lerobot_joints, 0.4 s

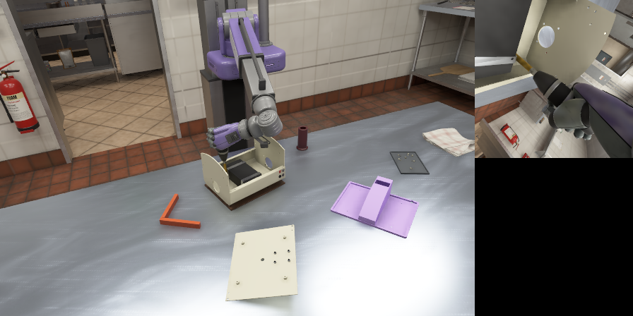R joints 12 75 208 -67 -105 15, 556 -302 172, -93 -33 -18, 37 -89 -26, 0, tips 37 65 102, 19 31 75, 5 29 74, -8 26 68, -19 28 64. Torso joints 692. Base. Camera 1535 -523 711, -81 26 -53, 34 94 -6
{"j1.pos": 12.4, "j2.pos": 75.0, "j3.pos": 208.4, "j4.pos": -66.7, "j5.pos": -104.6, "j6.pos": 15.3, "grip.pos": 0, "thumb_x.pos": 36.7, "thumb_y.pos": 65.3, "thumb_z.pos": 101.8, "index_x.pos": 19.1, "index_y.pos": 31.1, "index_z.pos": 75.1, "middle_x.pos": 5.5, "middle_y.pos": 29.0, "middle_z.pos": 74.0, "ring_x.pos": -8.2, "ring_y.pos": 26.0, "ring_z.pos": 68.4, "little_x.pos": -19.1, "little_y.pos": 28.2, "little_z.pos": 64.3, "t1.pos": 691.7, "forward.pos": 0.0, "left.pos": 0.0, "turn_left.pos": 0.0}

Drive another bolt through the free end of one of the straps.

{"j1.pos": 12.6, "j2.pos": 75.1, "j3.pos": 207.7, "j4.pos": -66.5, "j5.pos": -104.3, "j6.pos": 15.3, "grip.pos": 0, "thumb_x.pos": 34.0, "thumb_y.pos": 75.2, "thumb_z.pos": 96.2, "index_x.pos": 19.1, "index_y.pos": 30.1, "index_z.pos": 52.2, "middle_x.pos": 5.5, "middle_y.pos": 28.0, "middle_z.pos": 73.0, "ring_x.pos": -8.4, "ring_y.pos": 29.0, "ring_z.pos": 52.4, "little_x.pos": -17.2, "little_y.pos": 29.1, "little_z.pos": 64.3, "t1.pos": 691.9, "forward.pos": 0.2, "left.pos": 0.0, "turn_left.pos": 0.0}
